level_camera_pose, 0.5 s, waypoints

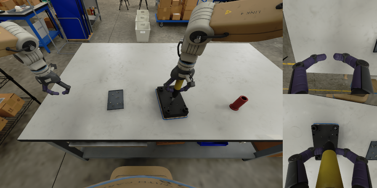R 163 414 357, -2 100 0, -100 -2 -9, 23, tips 0 -21 129, 0 18 131. L -421 469 386, 0 100 0, 99 0 10, 16, tips 0 17 130, 0 -16 130. Base. Head 0 50. Camera 575, 0 77 64, 100 0 0
R541603339498600500400498491023t500500500i500500500 L395617346500600500599500510016t500500500i500500500 B500500500 E500500

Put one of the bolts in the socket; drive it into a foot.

R541605339498600500400498491008t500518488i500471481 L395617346500600500599500510017
